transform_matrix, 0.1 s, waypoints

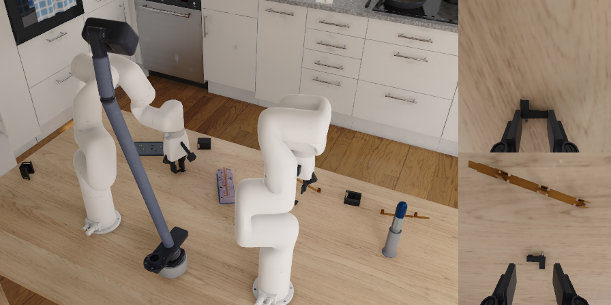R 482 -240 73, -4 3 -100, 0 -100 -3, 47. L 428 244 31, -4 -3 -100, -95 30 3, 32. Camera -847 -647 1240, 71 37 -60, 46 -89 0
right matrix: 0.999 0.002 -0.042 0.482 0.004 -1.000 0.030 -0.240 -0.042 -0.030 -0.999 0.073; gripper: 0.047
left matrix: -0.300 -0.953 -0.044 0.428 -0.953 0.302 -0.032 0.244 0.044 0.032 -0.999 0.031; gripper: 0.032

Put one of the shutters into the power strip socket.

right matrix: 0.999 0.002 -0.042 0.482 0.003 -1.000 0.030 -0.240 -0.042 -0.030 -0.999 0.073
left matrix: -0.301 -0.953 -0.044 0.428 -0.953 0.302 -0.033 0.244 0.045 0.032 -0.998 0.039; gripper: 0.001
